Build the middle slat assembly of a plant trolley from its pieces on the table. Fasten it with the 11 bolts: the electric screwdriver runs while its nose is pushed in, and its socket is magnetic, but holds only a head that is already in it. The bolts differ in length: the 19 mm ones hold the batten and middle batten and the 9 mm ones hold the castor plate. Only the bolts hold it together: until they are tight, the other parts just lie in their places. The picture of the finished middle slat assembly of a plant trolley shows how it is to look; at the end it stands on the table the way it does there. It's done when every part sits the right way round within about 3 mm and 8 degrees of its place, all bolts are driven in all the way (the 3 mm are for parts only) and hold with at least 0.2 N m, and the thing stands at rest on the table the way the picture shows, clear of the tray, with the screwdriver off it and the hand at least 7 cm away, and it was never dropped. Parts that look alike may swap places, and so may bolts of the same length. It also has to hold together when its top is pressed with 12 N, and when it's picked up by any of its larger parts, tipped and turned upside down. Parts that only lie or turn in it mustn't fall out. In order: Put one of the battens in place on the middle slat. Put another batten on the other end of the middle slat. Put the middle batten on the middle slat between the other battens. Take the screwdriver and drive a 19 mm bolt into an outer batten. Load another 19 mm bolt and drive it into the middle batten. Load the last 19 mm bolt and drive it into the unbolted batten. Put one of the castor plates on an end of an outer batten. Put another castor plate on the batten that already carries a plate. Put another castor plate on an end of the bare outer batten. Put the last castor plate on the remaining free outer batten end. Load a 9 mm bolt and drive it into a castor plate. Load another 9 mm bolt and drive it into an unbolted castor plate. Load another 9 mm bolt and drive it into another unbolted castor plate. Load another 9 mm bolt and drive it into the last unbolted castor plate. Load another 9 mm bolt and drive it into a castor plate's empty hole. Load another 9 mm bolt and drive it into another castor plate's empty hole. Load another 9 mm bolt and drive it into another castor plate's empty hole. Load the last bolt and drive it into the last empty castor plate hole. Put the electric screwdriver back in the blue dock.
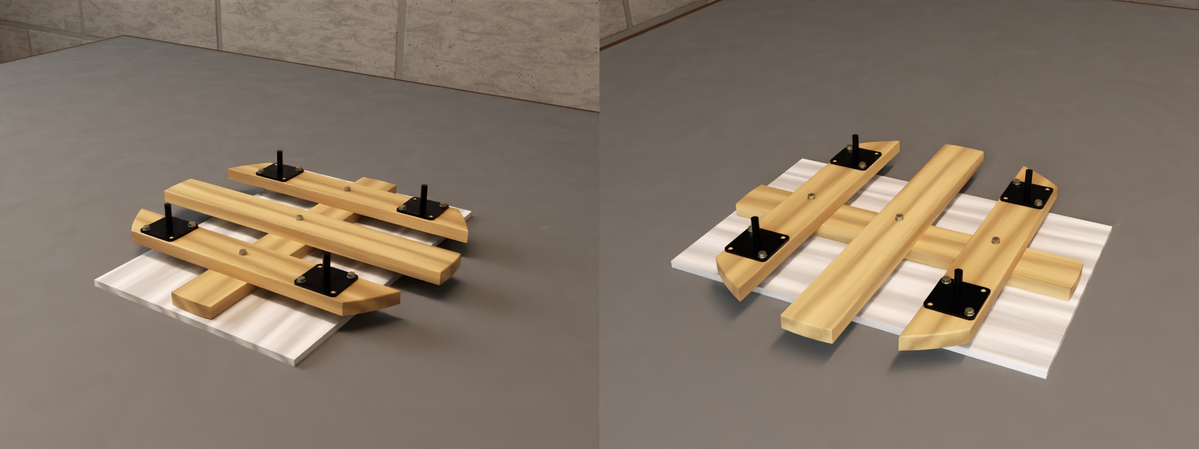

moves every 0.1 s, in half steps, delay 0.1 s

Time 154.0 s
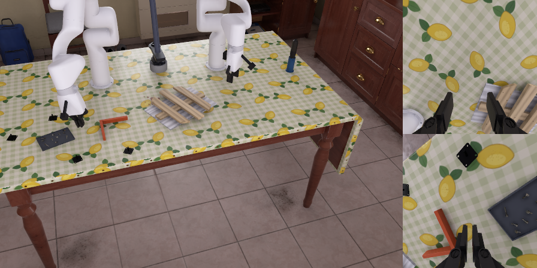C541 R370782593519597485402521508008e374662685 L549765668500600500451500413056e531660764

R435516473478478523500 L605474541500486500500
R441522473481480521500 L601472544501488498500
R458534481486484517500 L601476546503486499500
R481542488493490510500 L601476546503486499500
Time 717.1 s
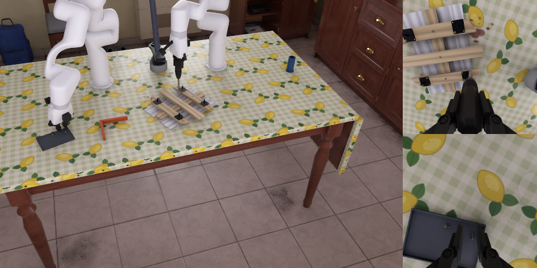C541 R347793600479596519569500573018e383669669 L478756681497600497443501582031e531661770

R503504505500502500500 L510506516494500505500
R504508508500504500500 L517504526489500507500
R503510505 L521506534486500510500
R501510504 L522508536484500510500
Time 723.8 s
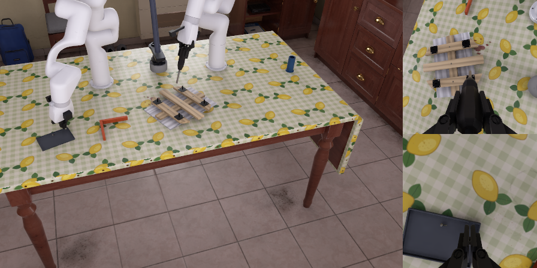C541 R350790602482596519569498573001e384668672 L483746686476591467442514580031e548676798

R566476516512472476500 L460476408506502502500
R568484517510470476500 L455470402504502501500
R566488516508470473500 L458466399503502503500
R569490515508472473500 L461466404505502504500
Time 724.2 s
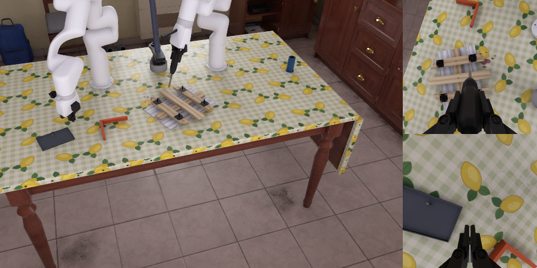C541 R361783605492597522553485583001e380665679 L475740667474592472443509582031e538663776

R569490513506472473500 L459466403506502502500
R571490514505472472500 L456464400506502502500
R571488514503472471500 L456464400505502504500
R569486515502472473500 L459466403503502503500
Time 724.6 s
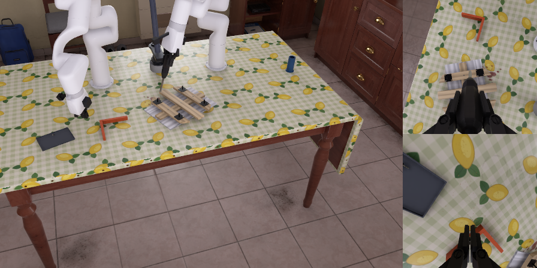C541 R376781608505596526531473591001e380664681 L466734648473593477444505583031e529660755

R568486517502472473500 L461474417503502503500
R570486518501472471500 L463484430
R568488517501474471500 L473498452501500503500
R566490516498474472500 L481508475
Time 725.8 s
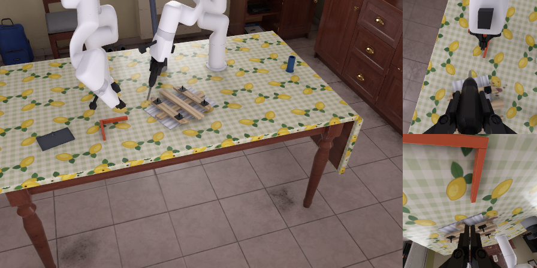C541 R420773618544583534458485590001e380662685 L455732626471594480445500584031e520663733

R564490518491482474500
R561492521492486479500
R548492519494492486500
R533496515
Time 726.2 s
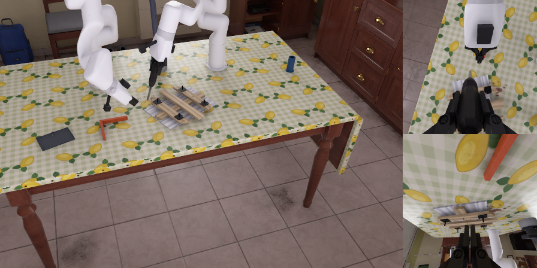C541 R431771622552578536447497585001e381662685 L455732626471594480445500584031e520663733

R520498510499498497500
R512500508
hold
R501500503
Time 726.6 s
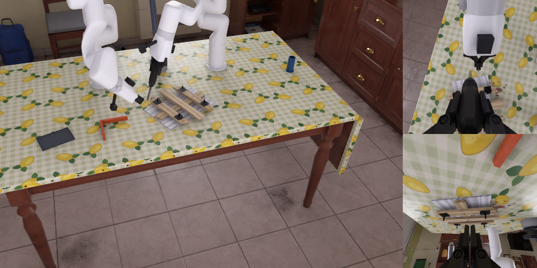C541 R437770624554576536445500583001e381662686 L455732626471594480445500584031e520663733

hold
hold
hold
hold
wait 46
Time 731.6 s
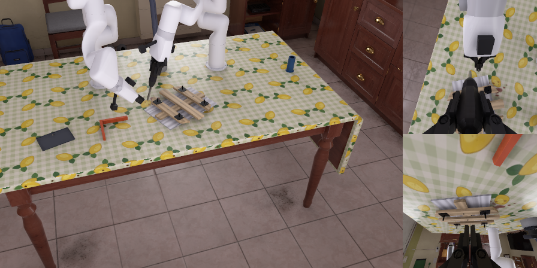C541 R437770624554576536445500583001e381662687 L455732626471594480445500584031e520663733

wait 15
R500500500500504500500
R503500497498510499500
R506502494495518496500
R509502492492528493500
R509502490492534493500
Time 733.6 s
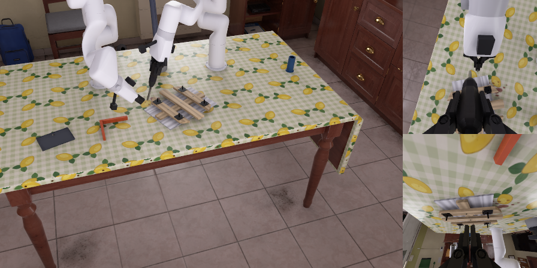C541 R437771623558576529452503588001e379661689 L455732626471594480445500584031e520663733

R510500488490536493500
R509502490492536491500
R509502490492536491500
R507502490492530491500
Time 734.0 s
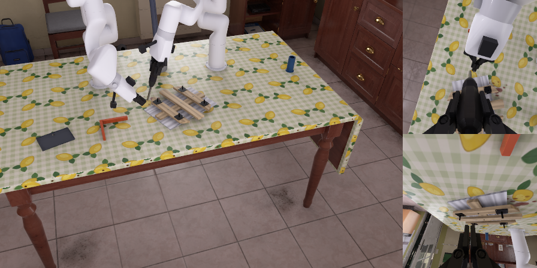C541 R439771621566574512473509596001e377660694 L455732626471594480445500584031e520663733

R506500494494522492500
R501502496497514495500
R503498497497508497500
R503496499
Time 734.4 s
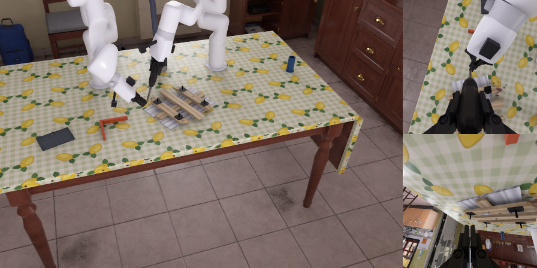C541 R440771620571571497490514599001e375660697 L455732626471594480445500584031e520663733

hold
R501496503
R501496503
R502494501
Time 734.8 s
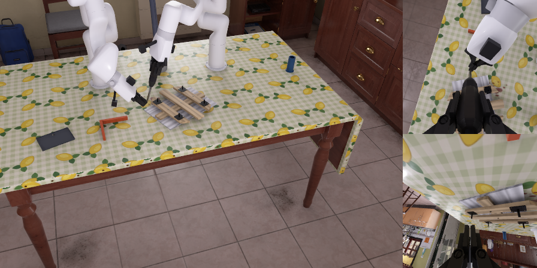C541 R441770620571570496491515599001e375660698 L455732626471594480445500584031e520663733

hold
hold
L500502500
hold
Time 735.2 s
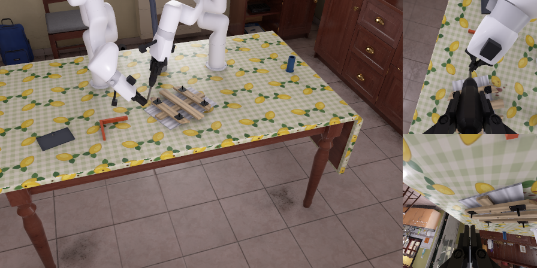C541 R441770620571570496491515599001e375660698 L455732626471594480445500584031e520663733

hold
hold
R500496500
hold
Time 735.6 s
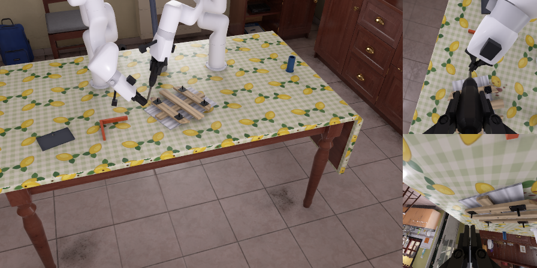C541 R441770620571570496491515599001e375660698 L455732626471594480445500584031e520663733

hold
hold
hold
hold
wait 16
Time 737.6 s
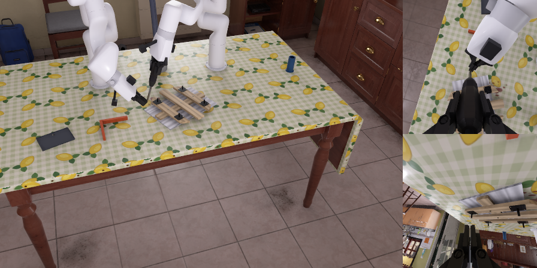C541 R441770620571570496491515599001e375660698 L455731626470593480445500584031e520663733

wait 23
R500500500
R498502499
R498504499
R499504497
R501502496
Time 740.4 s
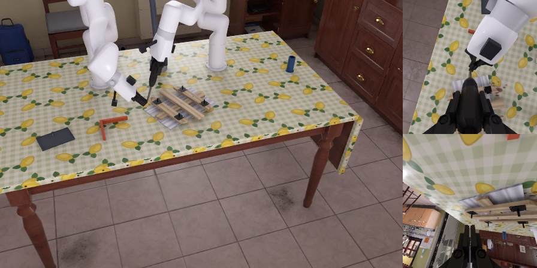C541 R441770620571570496491515599001e375660698 L455732626471594480445500584031e520663733

R499500497
R498498499
R497498501
hold
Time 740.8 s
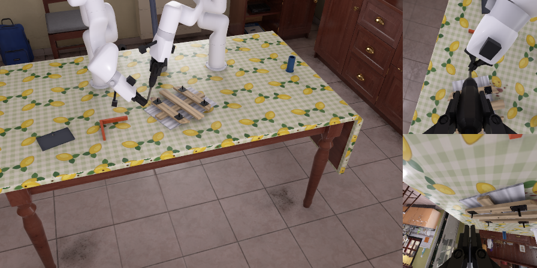C541 R441770619571570496491515599001e375660697 L455732626471593480445501584031e520663733

R499498502
R502496501
hold
hold
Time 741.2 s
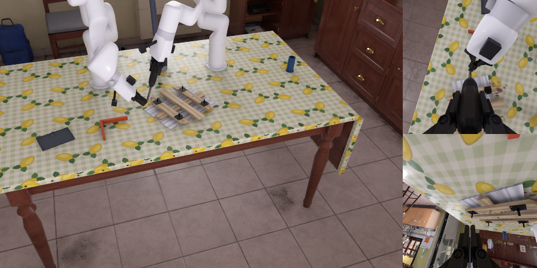C541 R441770619571570496492515599001e375660698 L455732626470593480445500584031e520663733

R500500500
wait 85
R500500500500500500514
R500500500500500500503
R496500501
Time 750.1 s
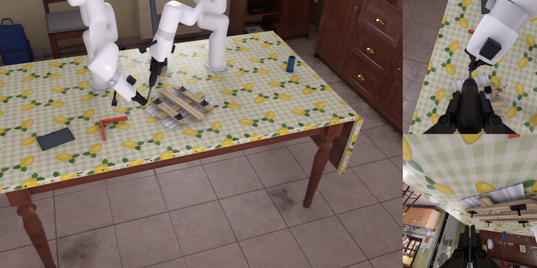C541 R441770619571570496491515599001e375660698 L455732626471594480445500584031e520663733

R485500500
R469500499
R444502493501502504500
R421504486501502509508 L503498499501500498500
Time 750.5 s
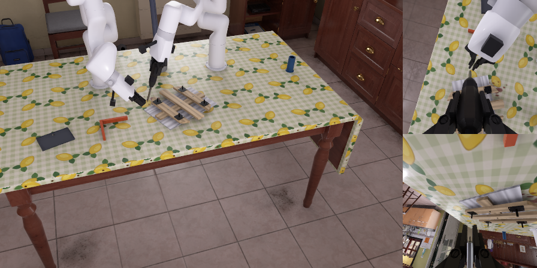C541 R437770619571570496491515599008e373660699 L455732626471594481445500584031e520664733

R402510478503502518500 L513502498504500495500
R395516474505502525500 L526508496505500491500
R392518464504502528500 L549520490509500484500
R392518462504502528500 L564532489515500478500
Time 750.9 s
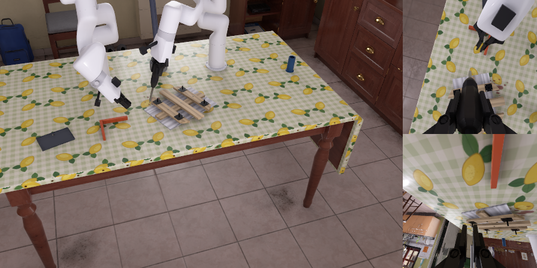C541 R416772614561579496492512599016e371660699 L459733626475595483445501584031e520664731

R393516467504502528500 L573544487519500472500
R390516470504504528500 L567546487517500474500
R393516475504502528500 L547552490510500480500
R393520475504502528500 L530556492505500489500
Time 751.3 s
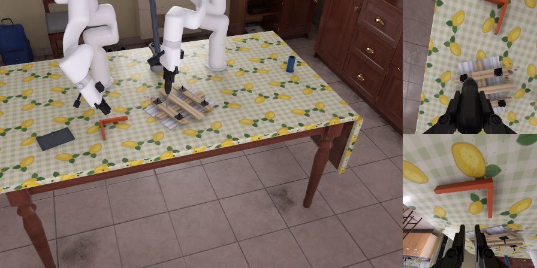C541 R397775609546589497491508599015e371660696 L472741624491599493446501584031e518667725

R389520474504504528500 L511546499
R391518472502504528500 L504528499
R388514469501504530500 L500512500500500500500
R394512471502502528500 L502508501
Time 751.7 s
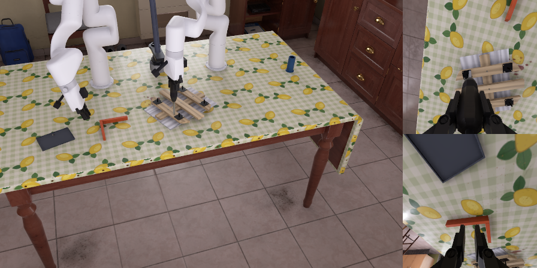C541 R374779603528596498493504600015e372661690 L475750623496600496446501584031e518668722

R395514474502502528500
R400516473502504528500
R401518473502504528500
R410522474502502526500e498516453
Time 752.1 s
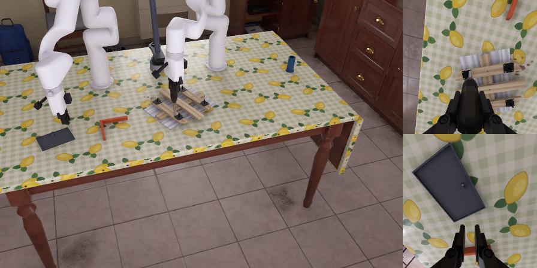C541 R352782598509600499494502600015e373663682 L476752623496600496446501584031e518669722

R431536480500502519500
R462544488501500511500
R483540495500500506500
R495526494
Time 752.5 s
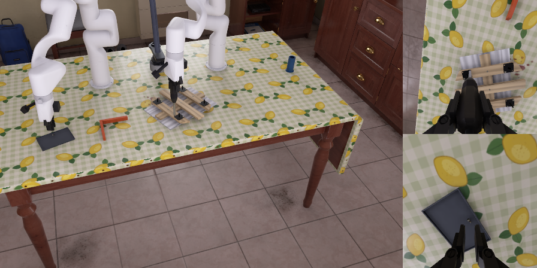C541 R338789594496600501496499600015e373667672 L476752623496600496446501584031e518669722

R501514498
R500510500
hold
hold
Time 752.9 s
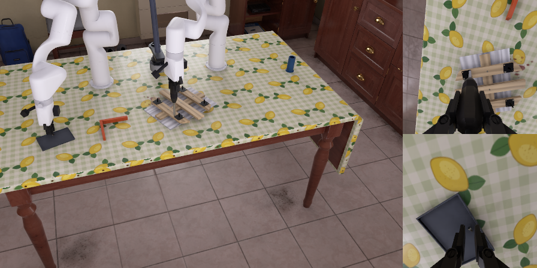C541 R337793593494600500496500600015e373668669 L476752623496600496446501584031e518669722

hold
hold
hold
hold
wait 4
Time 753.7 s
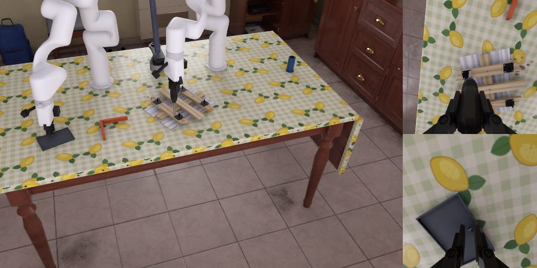C541 R337793593494600500496500600015e373668669 L476752623496600496446501584031e518669722

hold
hold
hold
hold
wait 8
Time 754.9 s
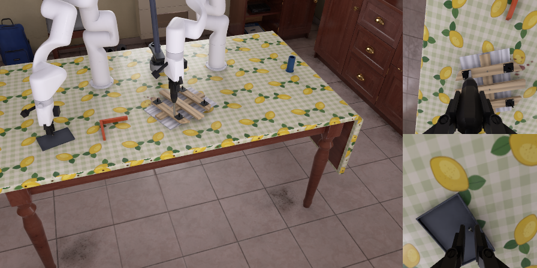C541 R337793593494600500495500600015e373668669 L476752623496600496446501584031e518669722

hold
hold
hold
hold
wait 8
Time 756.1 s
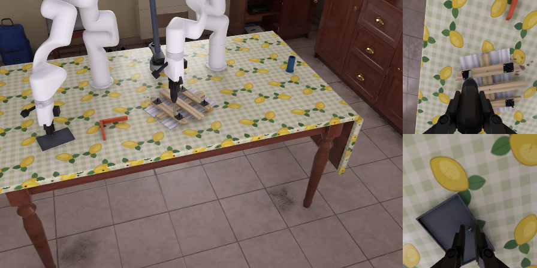C541 R337793593494600500495500600015e373668669 L476752623496600496446501584031e518669722

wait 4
R501502498
R499506497 L502500501
R499512497 L506502502
R499514497498500499500
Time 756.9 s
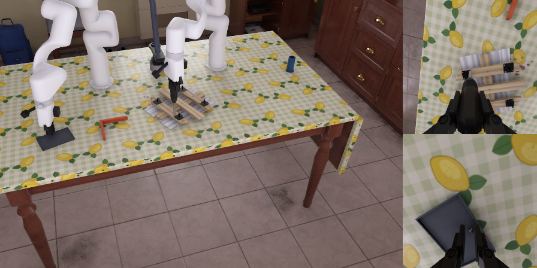C541 R337794593494600500496500600015e373669668 L476752623496600496446501584031e518668722

R501512498498498499500 L502500501
R499508496 L500500500
R502506492 L500502500
R502502488 L500504500
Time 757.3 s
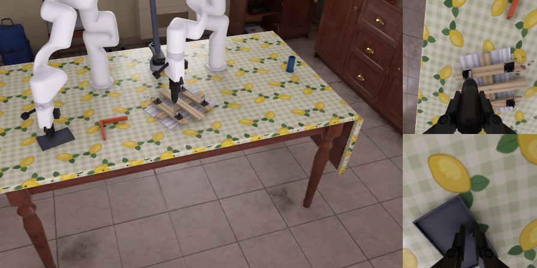C541 R337796592495600499495500600015e373670667 L476752623496600496446501584031e518668722

R502500488
R501500490 L500500500
R500500492
L501500498
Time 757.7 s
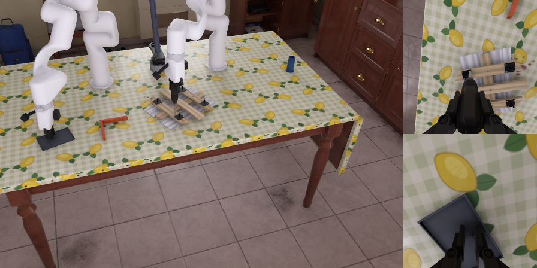C541 R337796590495600499495501600015e373671666 L476753623496600496446501584031e518669722

R500500500 L501502498
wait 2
L500498500
hold
Le509500497
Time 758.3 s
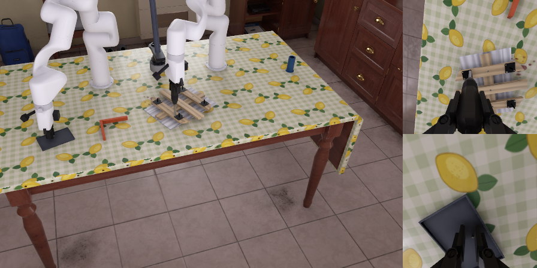C541 R337796590495600499495501600015e373671665 L477754623496600497446501584031e518669722

hold
hold
hold
hold
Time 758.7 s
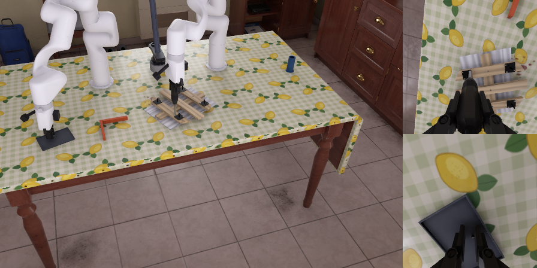C541 R337796590495600499495501600015e373671665 L476754623496600497446501584031e519669721

hold
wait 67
R500498500
R500492500 L499502502
R500484500501502504494 L499506502
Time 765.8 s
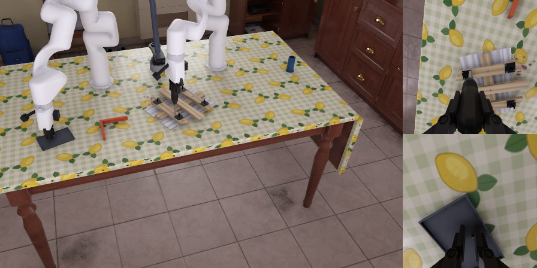C541 R337795590495600499495500600015e373671666 L476754623496600496446501584031e519669721

R497484503500508513500 L499508502
R496488505502514521500 L500508500
R491496508501518523500 L500510500
R494500505501516523500 L499512502
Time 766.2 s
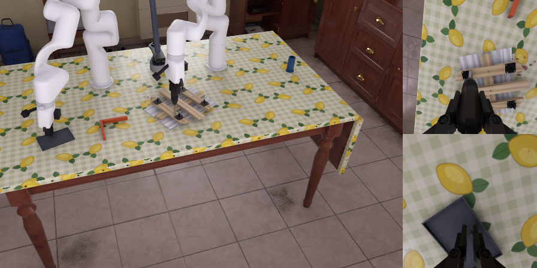C541 R336793590485599500502500600009e376670667 L476754623496600496446501584031e519669721

R496504507500512519500
R500500500500508513500
R496500501500506508500
hold
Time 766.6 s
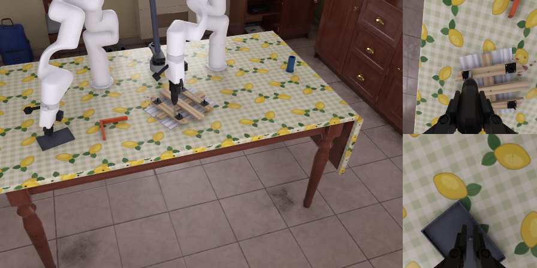C541 R335793591474596502510500599009e380670667 L476755623496600496446501584031e519669721

L499510502
hold
L501512503
hold
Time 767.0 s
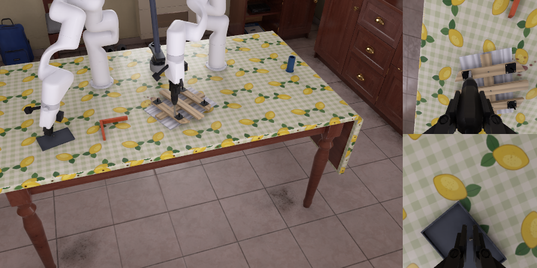C541 R335793591473596502511501599009e381671667 L476755623496600496446501584031e519669721

hold
hold
L500512500
hold
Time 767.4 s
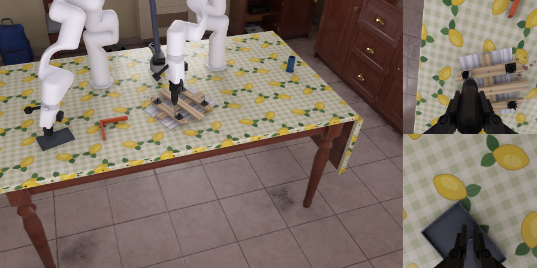C541 R335793591473596502511501599009e381671667 L476755623496600496446501584031e519669721

hold
L501512503
hold
hold
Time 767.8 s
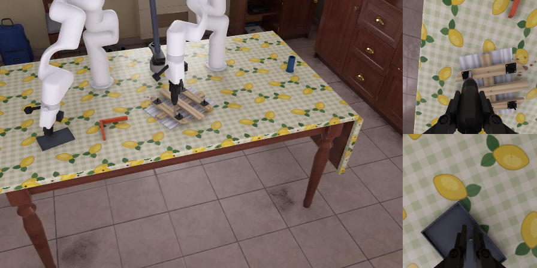C541 R335793591473596502510501599009e381671667 L476755623496600496446501584031e519669721

hold
hold
hold
hold
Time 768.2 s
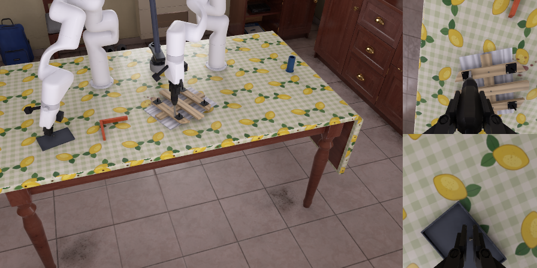C541 R335793591473596502510501599009e381671667 L476755623496600496446501584031e519669721

L501512503
hold
hold
L501512503
